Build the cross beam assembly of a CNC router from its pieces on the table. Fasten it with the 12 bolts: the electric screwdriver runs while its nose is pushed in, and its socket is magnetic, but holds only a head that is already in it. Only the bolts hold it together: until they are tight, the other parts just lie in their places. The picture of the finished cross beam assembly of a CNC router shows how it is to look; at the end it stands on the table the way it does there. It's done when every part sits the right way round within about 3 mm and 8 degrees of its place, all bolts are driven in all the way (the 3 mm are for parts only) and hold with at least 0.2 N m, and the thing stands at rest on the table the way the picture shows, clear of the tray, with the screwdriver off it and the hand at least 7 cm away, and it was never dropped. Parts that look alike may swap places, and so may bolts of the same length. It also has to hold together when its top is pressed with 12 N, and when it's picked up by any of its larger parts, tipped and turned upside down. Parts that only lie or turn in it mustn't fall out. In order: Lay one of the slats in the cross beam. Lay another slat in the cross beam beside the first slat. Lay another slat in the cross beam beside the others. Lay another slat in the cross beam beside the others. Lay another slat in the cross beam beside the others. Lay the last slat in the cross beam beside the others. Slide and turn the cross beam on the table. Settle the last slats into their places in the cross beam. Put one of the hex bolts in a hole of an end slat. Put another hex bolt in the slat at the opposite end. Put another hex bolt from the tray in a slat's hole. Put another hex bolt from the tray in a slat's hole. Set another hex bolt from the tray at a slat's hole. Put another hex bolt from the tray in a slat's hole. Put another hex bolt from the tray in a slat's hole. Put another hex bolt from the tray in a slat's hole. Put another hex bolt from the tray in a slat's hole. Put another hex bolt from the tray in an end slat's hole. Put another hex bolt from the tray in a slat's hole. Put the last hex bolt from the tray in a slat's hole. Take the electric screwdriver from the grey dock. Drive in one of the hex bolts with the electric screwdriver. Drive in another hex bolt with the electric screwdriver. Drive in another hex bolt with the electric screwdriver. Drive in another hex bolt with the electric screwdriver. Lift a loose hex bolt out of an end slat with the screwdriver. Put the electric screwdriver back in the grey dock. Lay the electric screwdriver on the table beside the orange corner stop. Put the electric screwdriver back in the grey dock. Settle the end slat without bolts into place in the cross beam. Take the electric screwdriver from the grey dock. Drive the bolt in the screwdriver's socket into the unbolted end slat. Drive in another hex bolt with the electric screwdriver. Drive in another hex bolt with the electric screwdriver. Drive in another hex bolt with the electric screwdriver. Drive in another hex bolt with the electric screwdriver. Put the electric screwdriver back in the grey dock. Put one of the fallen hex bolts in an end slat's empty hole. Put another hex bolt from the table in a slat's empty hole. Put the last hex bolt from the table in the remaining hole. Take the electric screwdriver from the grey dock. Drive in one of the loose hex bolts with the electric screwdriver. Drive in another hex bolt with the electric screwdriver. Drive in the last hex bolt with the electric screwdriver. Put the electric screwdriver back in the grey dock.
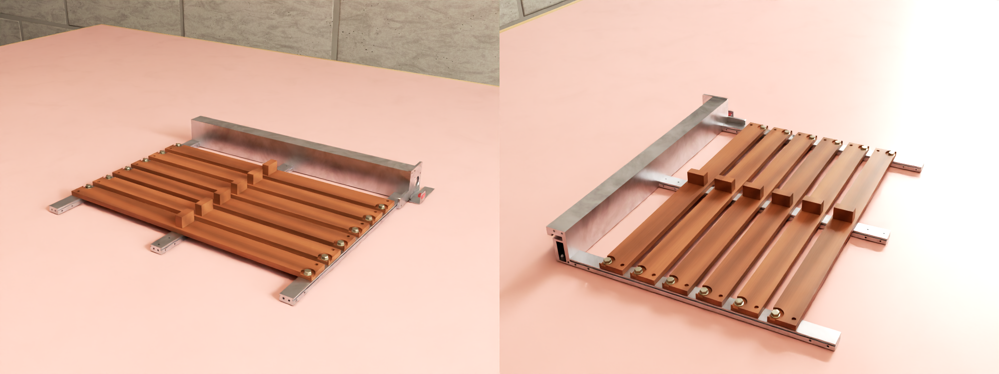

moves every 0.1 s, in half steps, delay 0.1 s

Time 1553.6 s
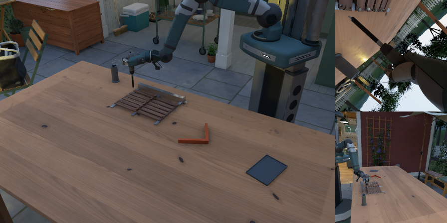C534 R440670641425507566434507425000t535564602i520538567m505536568e539582625

hold
hold
hold
hold
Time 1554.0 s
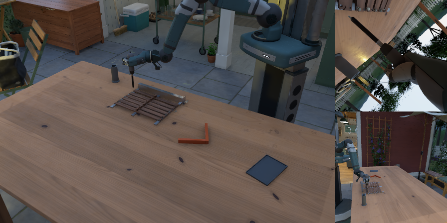C534 R440670641425507566434507425000t535564602i520538567m505536568e539582625

R499488498
R501470497
R501456481500498500500
R502452453500492500500i500508491
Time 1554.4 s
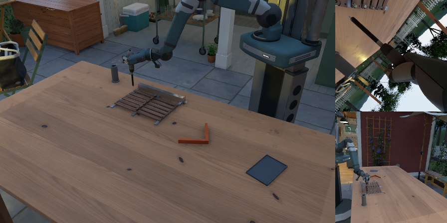C534 R440666640425506566435507425000t535564602i520538567m505536568e539579625

R505464425499488498500
R509482407499484498500m500508490
R512494400499484498500
R515498397500484500500
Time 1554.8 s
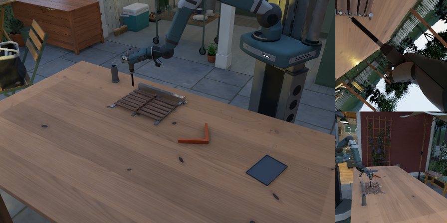C534 R441660623419507558442507419000t535564602i520538568m505536569e542573618

R518500395500482500500i500507490
R521500396500482500500
R525500395499482498500
R531500397499482498500
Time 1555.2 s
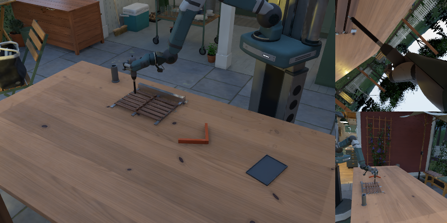C534 R445660601412506547453507412000t535564602i520538567m505536569e543571609

R536498399498482501500
R541496399498482501500
R543496399499482498500
R548496399499482498500
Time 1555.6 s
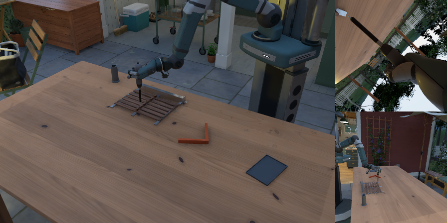C534 R452659579407506535465507406000t535564602i520538567m505536569e546570599

R551498400500482500500
R551502404500482500500
R552502406499482498500
R556500411499482498500
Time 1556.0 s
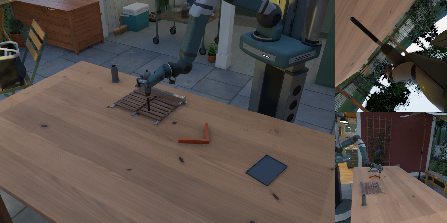C534 R463660557403506522478507403000t535564602i520538567m505536569e550568589

R560498413500482500500m500508489
R564500416500482500500i501507490
R567502418500482500500
R570500419499480498500
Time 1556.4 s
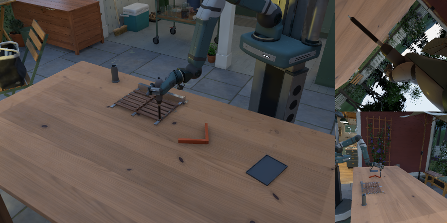C534 R478660536400506507494507400000t535564602i520538567m505536568e557567578

R574500419499480498500
R575498421500480500500
R577498427500480500500
R574498435501482497500
